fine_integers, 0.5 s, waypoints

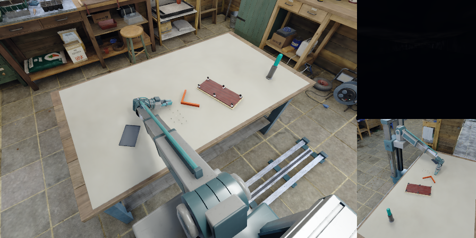R 745 -260 17, -7 -93 -37, 100 -7 -1, 6. Base. Camera 18 130 902, 51 -33 -79, -54 -84 0
74530,-26036,1695,15429,14402,-10550,603,0,0,0

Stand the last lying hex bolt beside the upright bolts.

74384,-25975,3801,15541,14519,-10463,17,0,9,0
